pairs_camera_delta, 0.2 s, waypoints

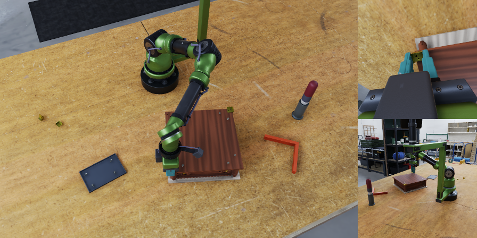R -29 169 1100, -2 58 81, -6 -81 58, 23. Camera 1097, 1 -58 -81

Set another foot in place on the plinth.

position x=+1 y=-1 z=+2 grip=-23
